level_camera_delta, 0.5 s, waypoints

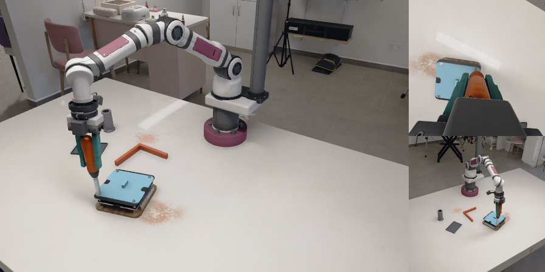R -304 530 704, -3 99 -14, -98 0 21, 31. Camera 1455, 0 53 85, 100 0 0

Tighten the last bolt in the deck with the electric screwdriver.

R500506500500501500469
